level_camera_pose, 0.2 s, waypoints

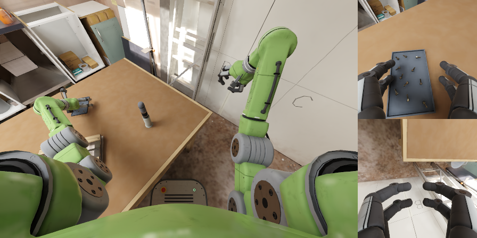R 230 408 453, -14 90 40, -79 -35 50, 20, tips 18 -18 131, 18 18 131, -18 18 131, -18 -18 131. L -647 642 527, -12 72 68, 99 3 14, 93, tips 18 55 146, 18 -55 147, -18 -62 145, -18 57 146. Base. Head 0 58. Camera 1429, 0 85 53, 100 0 0
R558602363486590540421465550020t500500500i500500500m500500500r500500500 L338660382488572568599503514093t500500500i500500500m500500500r500500500 B500500500 E500500

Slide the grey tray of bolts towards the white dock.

R558602364486591539421466550021i500501500 L340663382491572568599499514093m500544498r500499500 E502500
